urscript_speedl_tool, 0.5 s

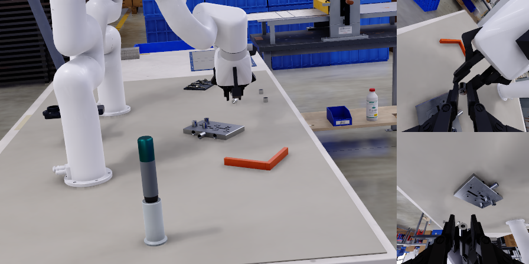R 71 440 1773, -2 86 50, -100 -1 -3, 28. L 70 435 1820, 2 50 -87, -70 -61 -37, 15. Camera 588, -2 30 95, 100 7 0

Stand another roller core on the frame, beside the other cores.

speedl(in_tool([0.065, -0.002, -0.011, 0.00, 0.04, 0.00]), a=5) # right
rq_move(174) # right
speedl(in_tool([-0.028, -0.005, -0.027, 0.21, -0.21, -0.01]), a=5) # left
rq_move(255) # left
